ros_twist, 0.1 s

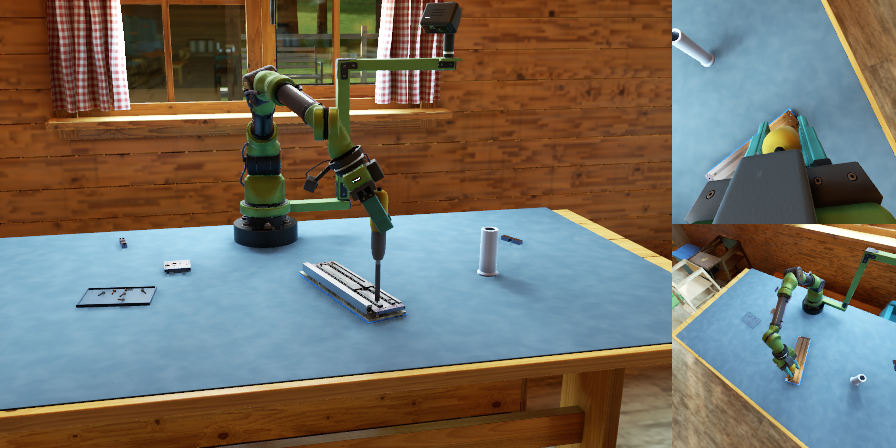R 550 170 190, 11 49 -86, 98 -21 0, 39. Camera 1844 -194 570, -94 20 -28, 20 98 0

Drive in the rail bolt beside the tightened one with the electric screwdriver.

twist: {linear: {x: 0.001, y: -0.004, z: -0.002}, angular: {x: 0.00, y: 0.00, z: 0.00}}
gripper: {position: 0.001}
